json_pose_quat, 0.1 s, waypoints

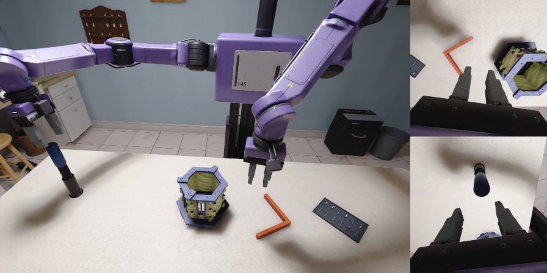R 463 -639 279, 0 12 -99, -100 -6 -1, 62. L 484 -2 218, -1 0 -100, -12 -99 0, 29. Base. Camera 889 -95 620, -82 -12 -56, -15 99 1
{"right": {"position": [0.463, -0.639, 0.279], "rotation": [0.044, -0.727, 0.684, 0.039], "gripper": 0.062}, "left": {"position": [0.484, -0.002, 0.218], "rotation": [0.001, -0.998, 0.063, 0.003], "gripper": 0.029}, "base": [0.000, 0.000, 0.000]}

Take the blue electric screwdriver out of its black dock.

{"right": {"position": [0.456, -0.667, 0.275], "rotation": [0.003, -0.732, 0.682, 0.003]}, "left": {"rotation": [-0.003, -0.998, 0.059, 0.005], "gripper": 0.028}}
